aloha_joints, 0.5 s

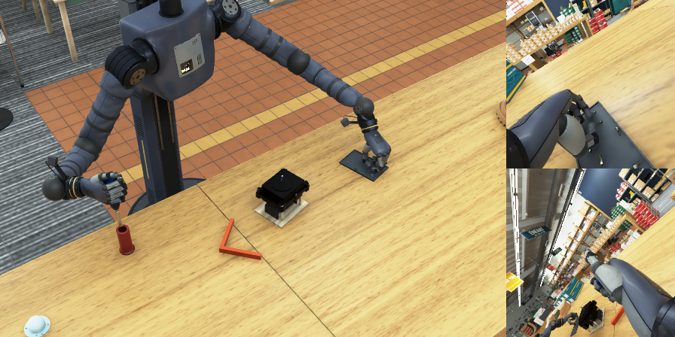R joints -18 25 63 101 125 -81 20, 328 -467 287, 33 94 11, 93 -34 11, 0, tips 65 95 79, 22 44 80, 5 42 78, -11 40 77, -29 48 77. L joints 49 30 -43 50 67 -43 -12, 711 273 10, 4 -19 -98, -97 24 -9, 2, tips 18 -35 106, 19 -59 108, 6 -43 74, -10 -40 67, -21 -39 60. Torso joints 679. Base. Camera 1391 -1172 1415, -48 56 -67, 76 64 -1
[0.851, 0.520, -0.749, 0.877, 1.176, -0.752, -0.207, 0.02, 0.018, -0.035, 0.106, 0.019, -0.059, 0.108, 0.006, -0.043, 0.074, -0.010, -0.040, 0.067, -0.021, -0.039, 0.060, -0.318, 0.433, 1.101, 1.767, 2.189, -1.409, 0.353, 0.00, 0.065, 0.095, 0.079, 0.022, 0.044, 0.080, 0.005, 0.042, 0.078, -0.011, 0.040, 0.077, -0.029, 0.048, 0.077, 0.679, 0.000, 0.000, 0.000]

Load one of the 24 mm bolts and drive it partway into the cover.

[0.851, 0.507, -0.750, 0.848, 1.183, -0.744, -0.239, 0.02, 0.018, -0.034, 0.106, 0.019, -0.059, 0.108, 0.006, -0.043, 0.074, -0.010, -0.041, 0.066, -0.021, -0.039, 0.060, -0.320, 0.435, 1.102, 1.770, 2.187, -1.408, 0.352, 0.00, 0.064, 0.096, 0.080, 0.022, 0.043, 0.074, 0.005, 0.042, 0.073, -0.011, 0.040, 0.072, -0.029, 0.047, 0.075, 0.679, 0.000, 0.000, 0.000]
